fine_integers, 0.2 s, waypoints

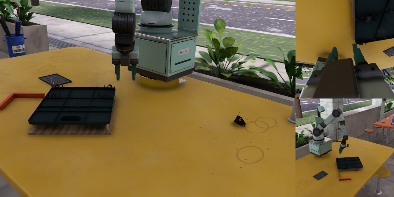R 288 74 116, -24 -22 -95, 70 -72 -1, 49. Camera 1030 854 479, -69 -61 -39, -67 74 2
28786,7356,11572,27693,11233,-4703,4912

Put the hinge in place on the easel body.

26884,12400,12572,26870,12788,-4374,3512
